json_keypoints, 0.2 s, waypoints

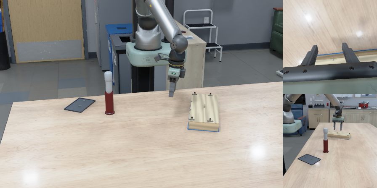R 567 2 132, -3 -9 -100, -92 39 -1, 60. Base. Camera 2040 -420 771, -90 17 -39, 19 98 0
{"arm": {"points": [570.7, 13.5, 251.5, 604.2, -13.2, 132.4, 530.4, 18.2, 131.6]}, "base": [0.0, 0.0, 0.000]}

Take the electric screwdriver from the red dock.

{"arm": {"points": [555.8, -30.9, 271.6, 588.7, -57.0, 152.3, 515.8, -23.7, 151.8]}, "base": [0.0, 0.1, 0.000]}
